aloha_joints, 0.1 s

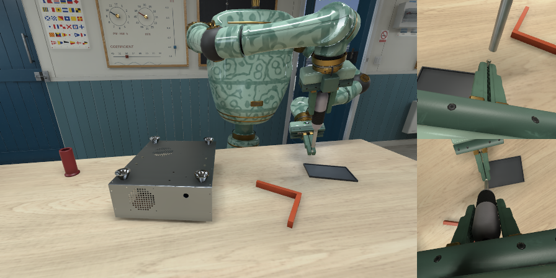R joints 84 3 -76 59 -121 113 38, 496 40 248, -30 26 -92, 36 92 15, 31. L joints 47 39 -95 117 2 -77 -80, 431 91 86, 80 -24 -55, -38 -91 -14, 2. Torso joints 362. Base. Camera 980 -355 364, -92 15 -35, 16 99 -1
[0.818, 0.684, -1.663, 2.043, 0.035, -1.348, -1.388, 0.01, 1.464, 0.054, -1.332, 1.025, -2.106, 1.972, 0.655, 0.29, 0.362, 0.000, 0.000, 0.000]

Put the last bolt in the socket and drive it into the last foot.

[0.817, 0.685, -1.663, 2.043, 0.034, -1.348, -1.388, 0.00, 1.450, 0.052, -1.333, 1.028, -2.109, 1.958, 0.665, 0.00, 0.362, 0.000, 0.000, 0.000]
